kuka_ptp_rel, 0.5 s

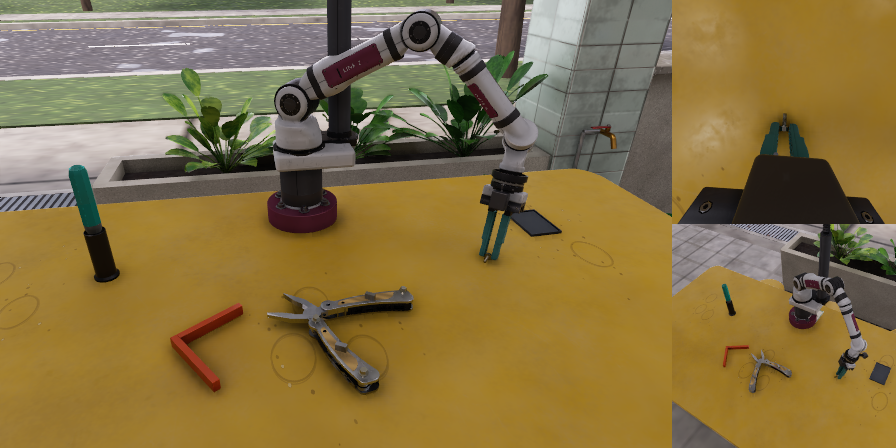R joints -63 54 84 -36 56 108, 260 368 15, 19 -20 -96, -72 -70 0, 14. Camera 1041 -95 548, -87 15 -48, 17 99 0

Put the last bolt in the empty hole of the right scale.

PTP_REL {A1 0.76, A2 -2.69, A3 2.01, A4 1.06, A5 -0.05, A6 -1.07}
GRIP(0.0)
